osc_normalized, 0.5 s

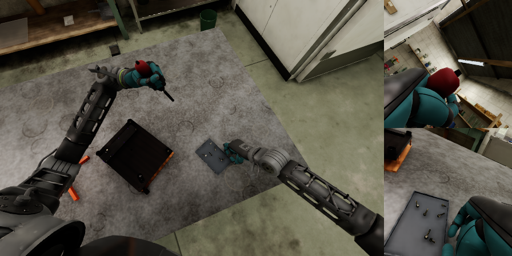R 407 -73 22, -21 11 -97, 60 80 -4, 5, tips 17 33 106, 18 62 108, 7 43 74, -10 40 66. L 412 206 369, -52 -84 17, -83 46 -31, 0, tips 35 -62 103, 20 -36 70, 5 -35 69, -9 -31 64. Base. Camera 211 22 735, 33 14 -93, 40 -92 0

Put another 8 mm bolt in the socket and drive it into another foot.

[-0.095, 0.084, -0.130, -0.004, -0.001, 0.044, 0.90, 0.000, 0.000, 0.000, 0.000, 0.000, 0.000, 0.000, 0.000, 0.000, 0.000, 0.000, 0.000, 0.000, 0.000, 0.000, 0.000, 0.000, 0.000, 1.00, 0.000, 0.000, 0.000, 0.000, 0.000, 0.000, 0.008, 0.000, 0.000, 0.000, 0.000, 0.000, 0.000, 0.000, 0.000]
